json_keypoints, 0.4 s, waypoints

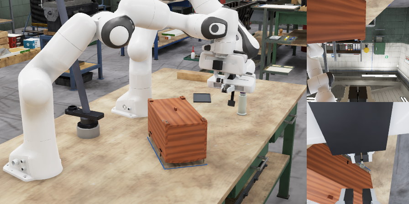R 536 195 274, -2 -12 -99, 99 -15 -1, 12. L 546 227 222, -3 -99 -15, 100 -3 0, 2. Camera 1131 -1455 757, -46 83 -32, 88 48 -1
{"right": {"points": [539.1, 209.5, 392.6, 520.6, 197.0, 273.7, 551.9, 192.3, 273.5]}, "left": {"points": [549.4, 345.2, 240.5, 557.0, 226.4, 222.4, 535.2, 227.0, 222.3]}}

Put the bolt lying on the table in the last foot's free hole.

{"right": {"points": [543.9, 214.6, 388.1, 528.8, 212.5, 268.0, 560.3, 215.5, 268.1]}, "left": {"points": [549.0, 343.9, 239.8, 555.5, 224.9, 222.0, 535.5, 225.5, 222.0]}}
